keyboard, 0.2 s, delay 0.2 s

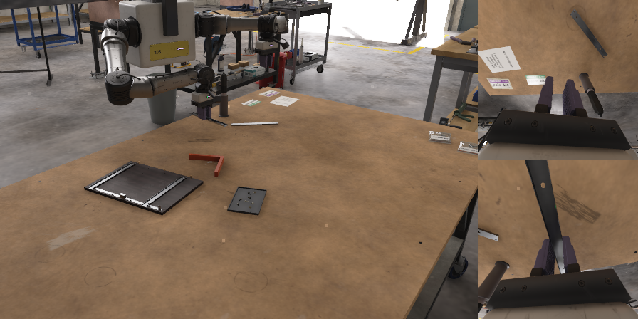R -132 615 1711, 1 100 0, -69 0 -72, 17. L 129 457 1969, 1 100 0, -76 0 -64, 20. Base. Camera 705, 1 43 90, 100 -2 0

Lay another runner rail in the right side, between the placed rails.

R> r3 x8
